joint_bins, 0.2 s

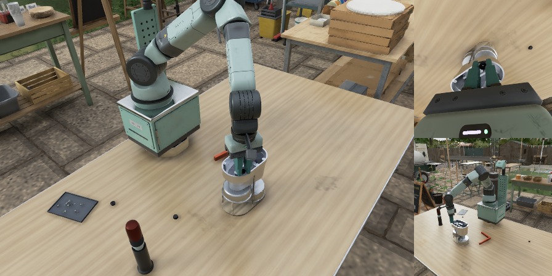R joints -27 48 -51 103 -134 -52 -14, 481 -103 206, 0 0 -100, -53 -85 0, 16. Camera 862 -647 848, -54 57 -62, 75 66 -5

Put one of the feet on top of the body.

128 128 128 129 128 129 128 1
